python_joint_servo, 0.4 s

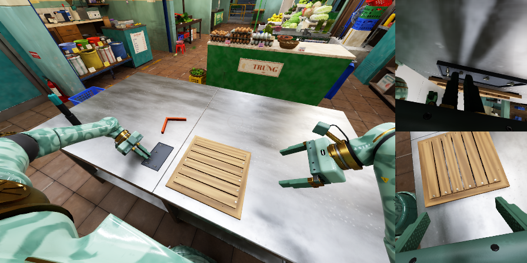R joints 43 27 -18 113 124 -134 12, 461 -136 192, 1 59 -81, 100 -3 -1, 110. L joints 38 70 -57 72 161 -88 90, 398 401 24, -2 -79 -62, 100 -2 -1, 10. Torso joints 287. Base. Head 23 46. Camera 161 32 563, 64 27 -72, 39 -92 0
right.servo_j([0.753, 0.471, -0.322, 1.967, 2.167, -2.338, 0.203])
right.gripper.move(0.110)
left.servo_j([0.672, 1.225, -0.994, 1.249, 2.807, -1.542, 1.578])
left.gripper.move(0.010)
torso.move(0.287)
base.move(0.000, 0.000, 0.000)
head.move(0.404, 0.796)

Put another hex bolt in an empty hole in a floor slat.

left.servo_j([0.658, 1.221, -0.995, 1.274, 2.787, -1.495, 1.574])
head.move(0.406, 0.795)
